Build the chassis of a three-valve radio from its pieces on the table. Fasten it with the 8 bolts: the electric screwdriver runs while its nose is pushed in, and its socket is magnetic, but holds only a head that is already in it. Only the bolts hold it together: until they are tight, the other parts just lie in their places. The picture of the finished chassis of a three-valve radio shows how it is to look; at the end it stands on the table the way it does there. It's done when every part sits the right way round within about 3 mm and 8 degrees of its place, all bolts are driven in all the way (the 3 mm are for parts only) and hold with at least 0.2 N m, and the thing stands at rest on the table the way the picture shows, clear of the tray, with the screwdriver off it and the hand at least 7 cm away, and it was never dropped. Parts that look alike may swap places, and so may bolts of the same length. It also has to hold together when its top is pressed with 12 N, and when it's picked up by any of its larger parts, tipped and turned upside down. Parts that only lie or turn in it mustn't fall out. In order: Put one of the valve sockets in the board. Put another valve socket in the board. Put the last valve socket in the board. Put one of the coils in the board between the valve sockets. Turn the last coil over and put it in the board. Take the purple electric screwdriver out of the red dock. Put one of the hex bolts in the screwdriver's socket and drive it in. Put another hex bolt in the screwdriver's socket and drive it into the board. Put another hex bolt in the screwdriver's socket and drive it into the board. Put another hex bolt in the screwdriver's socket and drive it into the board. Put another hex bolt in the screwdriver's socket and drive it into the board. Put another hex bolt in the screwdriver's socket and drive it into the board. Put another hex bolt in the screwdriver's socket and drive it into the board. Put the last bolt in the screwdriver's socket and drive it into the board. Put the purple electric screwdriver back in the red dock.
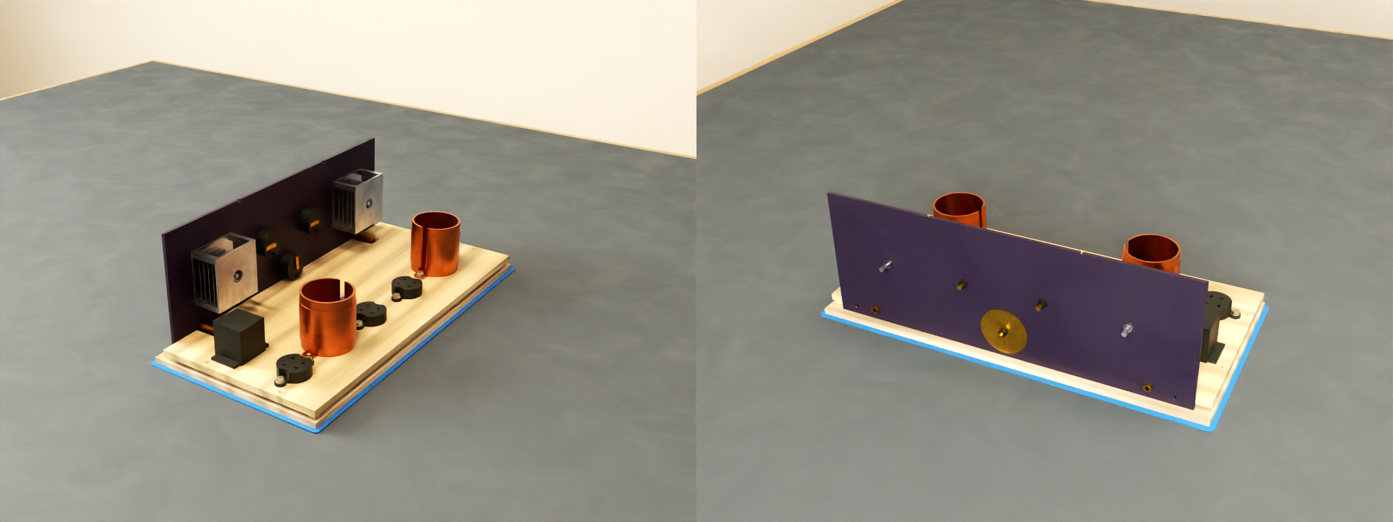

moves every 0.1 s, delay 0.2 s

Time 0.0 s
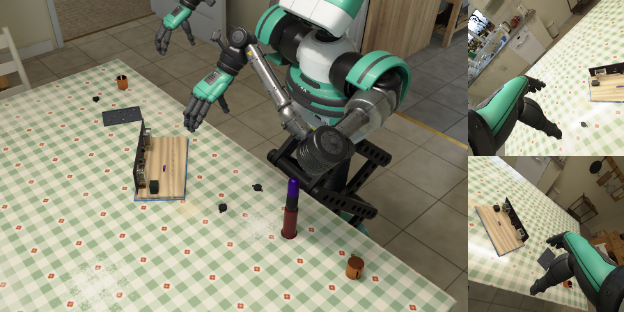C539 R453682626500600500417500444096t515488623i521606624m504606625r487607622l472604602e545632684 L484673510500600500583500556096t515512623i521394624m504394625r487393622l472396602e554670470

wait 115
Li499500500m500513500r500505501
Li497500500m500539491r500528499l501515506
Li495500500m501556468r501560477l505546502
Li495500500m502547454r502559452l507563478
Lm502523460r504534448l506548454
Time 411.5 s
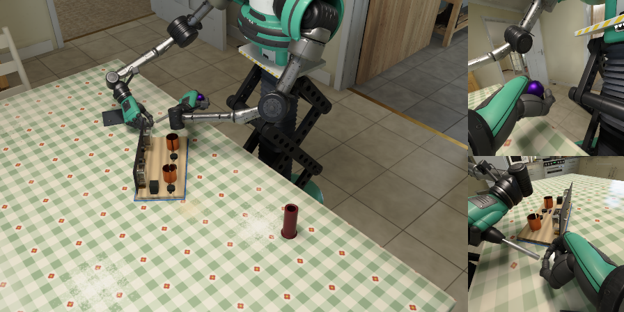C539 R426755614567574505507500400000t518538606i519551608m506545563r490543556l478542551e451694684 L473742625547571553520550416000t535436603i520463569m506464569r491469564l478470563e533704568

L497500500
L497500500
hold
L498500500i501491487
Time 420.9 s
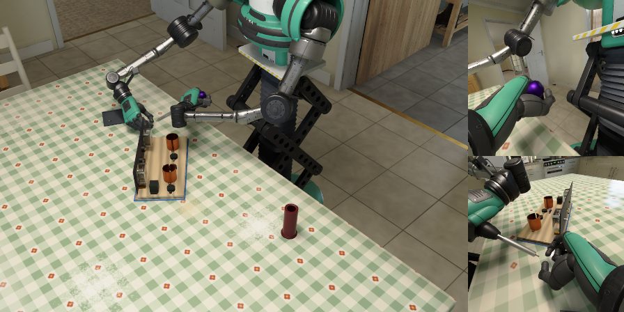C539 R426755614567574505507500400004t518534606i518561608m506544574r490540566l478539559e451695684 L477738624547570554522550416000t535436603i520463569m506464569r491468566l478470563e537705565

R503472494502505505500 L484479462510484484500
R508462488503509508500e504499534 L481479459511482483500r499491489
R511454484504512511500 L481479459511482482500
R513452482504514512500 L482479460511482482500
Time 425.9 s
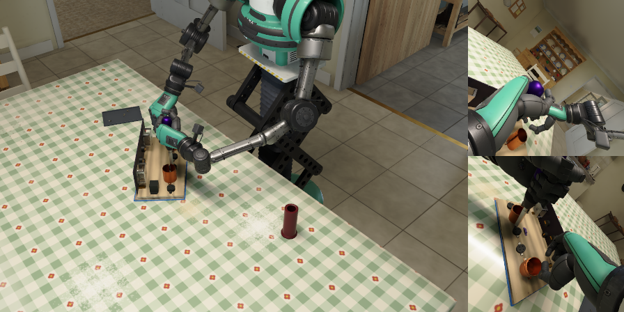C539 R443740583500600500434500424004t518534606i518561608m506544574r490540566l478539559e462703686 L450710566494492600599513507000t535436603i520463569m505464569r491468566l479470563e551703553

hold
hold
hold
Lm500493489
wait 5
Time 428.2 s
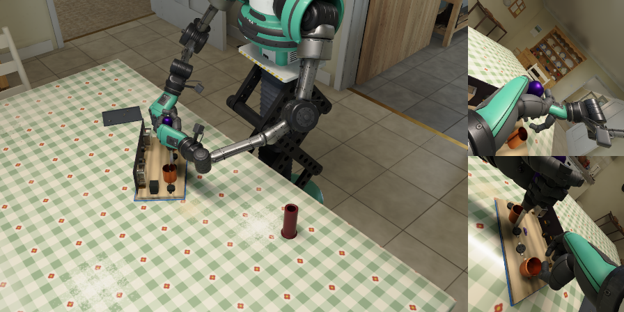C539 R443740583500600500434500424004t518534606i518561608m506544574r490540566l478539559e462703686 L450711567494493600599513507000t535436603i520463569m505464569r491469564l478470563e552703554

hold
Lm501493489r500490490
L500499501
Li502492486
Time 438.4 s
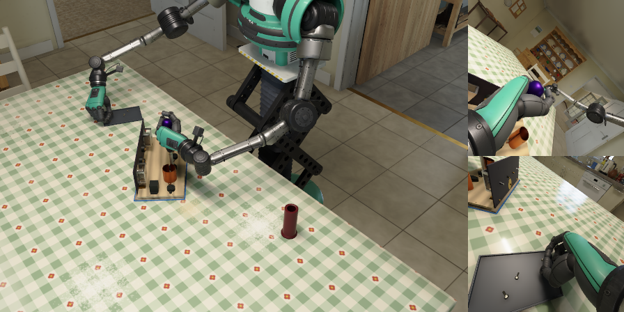C539 R380760627527596489475496403000t519541603i521553604m507544570r490540563l479539556e443685682 L450712566493492599599513508000t535436603i520463569m505464569r491469564l478470563e551703554

Rr500500502l500500502 Li502492486
R501501500
R501503500
R501504500
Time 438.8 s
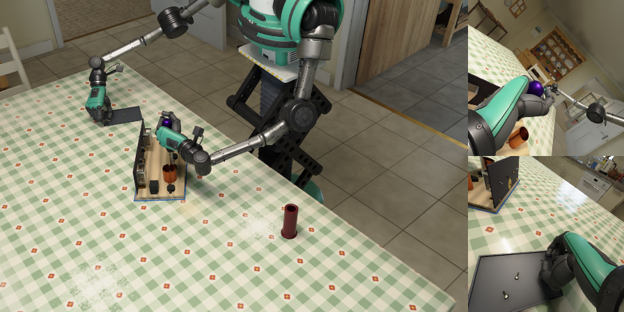C539 R380760627527596489475496403003t518534607i518560608m507544574r490540566l479539559e443685683 L450712566493492599599513508000t535436603i520463569m505464569r491469564l478470563e551703554

R500504499
hold
R501499501
R501499501 Lm501493488
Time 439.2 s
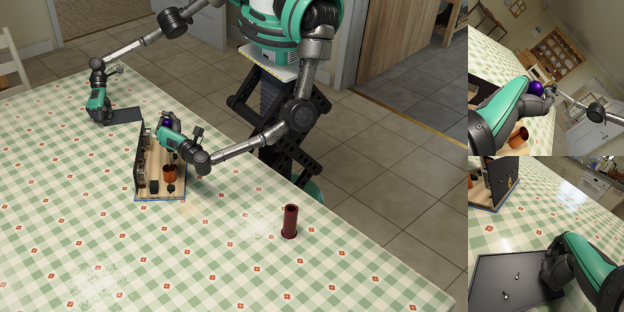C539 R380761627527596489475496403003t518534606i518560608m507544574r490540566l479539560e442684681 L450712566494492599599513507000t535436603i520463569m505464569r491469564l478470563e551703554

hold
hold
Li501492485
hold
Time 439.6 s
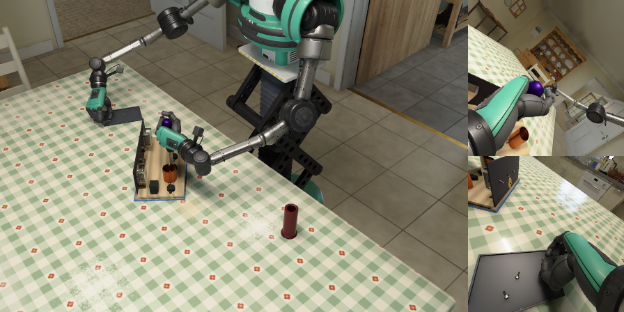C539 R381761627527596489475496403003t518534607i518560608m507544574r490540566l479539560e443685682 L450712566493492599599513508000t535436603i520463569m506464569r491469564l478470563e551703554

Rt500505500i501496500 Lm500493489
R500500500t500506500i501495500
Ri501495500
Rt500502500i500495500
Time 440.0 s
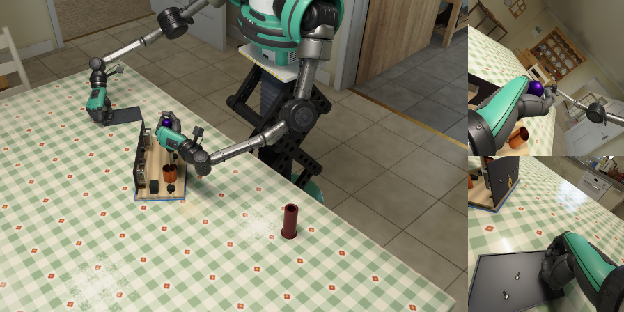C539 R380761627527596489475496403000t518537607i519557608m507544574r490540566l479539560e443685681 L450712566493492599599513508000t535436603i520463569m506464569r491469564l478470563e551703554

Ri500495500 Lm499493489
Rt499502500 Li501492486
Rt500504500
Rt500501498i500498498m500500499r500500499l500500499
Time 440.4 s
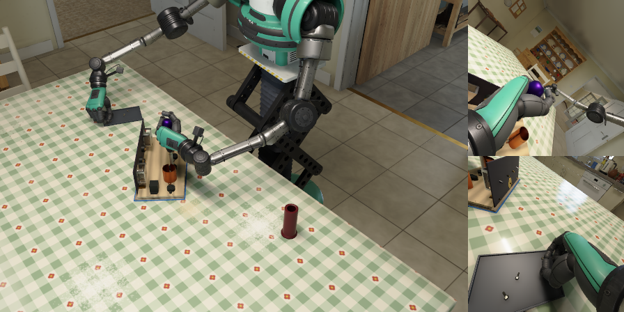C539 R380761627527596489475496403000t518539607i519552609m507544574r490540566l479539560e443685681 L450712566493492599599513508000t535436603i520463569m505464569r491469564l478470563e551703554

R500501500i501497498m500500497r500500497l500500498
Rt500501498l500500497
Rm500500497r500500497
Rm500500497l500501498 Lm500493489
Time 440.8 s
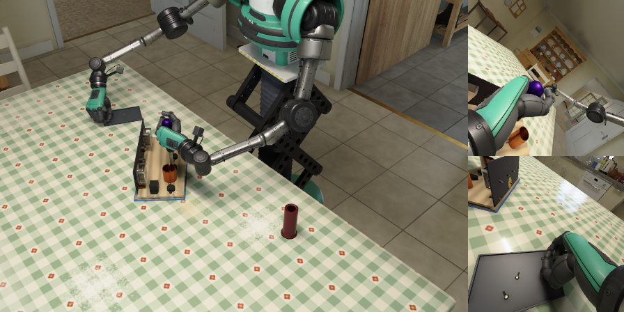C539 R380761627527596489475496403000t518539606i519552608m507544572r490540564l479539558e442684681 L450712566493492599599513508000t535436603i520463569m505464569r491469564l478470563e551703554

Rr500501498l500501498
Re502503496
hold
hold
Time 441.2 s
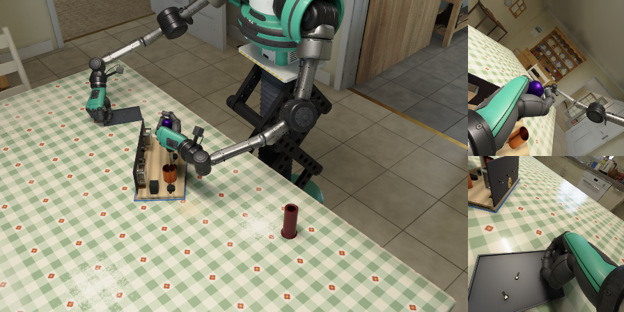C539 R380761627527596489475496403000t518539606i520552608m507544569r490541561l479540555e443685680 L450712566493492599599513508000t535436603i520463569m505464569r491469564l478470563e551703554

Rm500500499r499500499
hold
hold
hold
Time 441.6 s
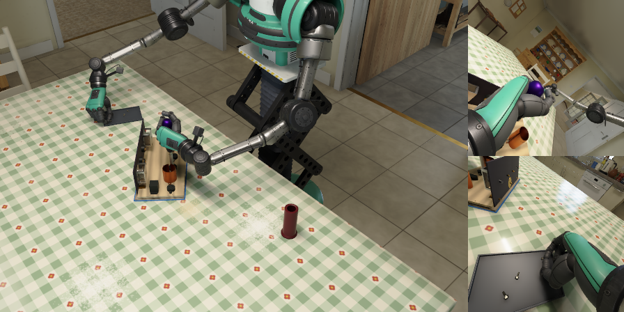C539 R380761627527596489475496403000t518539606i520552608m507544568r490541561l478540555e443685680 L450712566493492599599513507000t535436603i520463569m505464569r491469564l478470563e551703554

hold
hold
hold
hold
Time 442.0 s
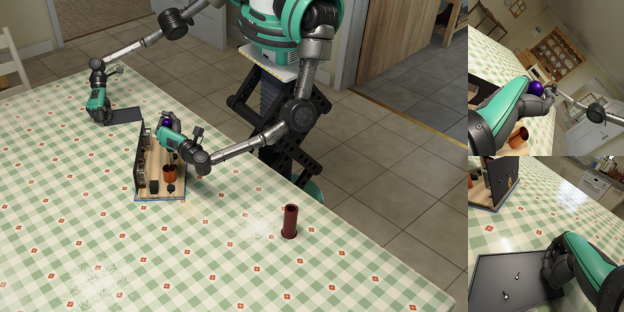C539 R380761627527596489475496403000t518539606i520552608m507544568r490541561l478540555e443685680 L450712566493492599599513507000t535436603i520463569m505464569r491469564l478470563e551703554

hold
hold
hold
hold
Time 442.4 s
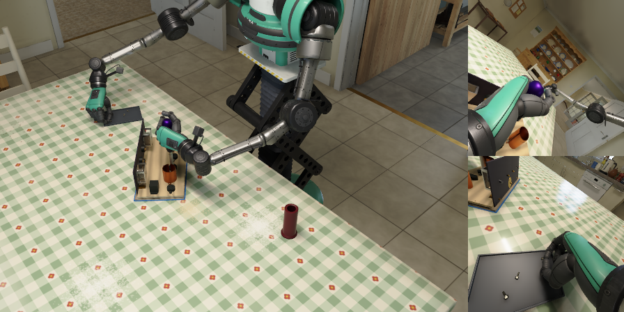C539 R380761627527596489475496403000t518539606i520552608m507544568r490541561l478540555e443685680 L450712566493492599599513507000t535436603i520463569m505464569r491469564l478470563e551703554

hold
Lr499490491
Ll501491484
Rt501502500
